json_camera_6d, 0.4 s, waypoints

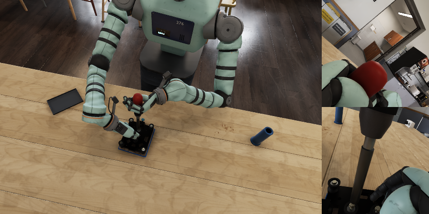R -111 105 779, 22 21 95, 75 59 -31, 15, tips 12 20 105, 13 58 105, 5 37 62. L -125 -23 633, -97 -21 -11, 14 -88 46, 0, tips 12 -48 96, 16 -30 99, 4 -31 98. Base. Camera 1554, 7 -54 -84
{"right": {"position": [-0.111, 0.105, 0.779], "rotation": [0.625, -0.780, 0.027, 0.747, 0.588, -0.308], "gripper": 0.015, "thumb": [0.012, 0.020, 0.105], "index": [0.013, 0.058, 0.105], "middle": [0.005, 0.037, 0.062]}, "left": {"position": [-0.125, -0.023, 0.633], "rotation": [0.188, -0.438, -0.879, 0.135, -0.875, 0.464], "gripper": 0.000, "thumb": [0.012, -0.048, 0.096], "index": [0.016, -0.030, 0.099], "middle": [0.004, -0.031, 0.098]}, "base": [0.000, 0.000, 0.000]}

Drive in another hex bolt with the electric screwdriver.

{"right": {"position": [-0.111, 0.105, 0.782], "rotation": [0.628, -0.778, 0.028, 0.745, 0.590, -0.310], "gripper": 0.015, "thumb": [0.012, 0.020, 0.105], "index": [0.012, 0.058, 0.106], "middle": [0.005, 0.037, 0.062]}, "left": {"position": [-0.125, -0.023, 0.633], "rotation": [0.183, -0.438, -0.880, 0.135, -0.875, 0.464], "gripper": 0.000, "thumb": [0.019, -0.065, 0.085], "index": [0.015, -0.017, 0.090], "middle": [0.004, -0.031, 0.097]}, "base": [0.000, 0.000, 0.000]}
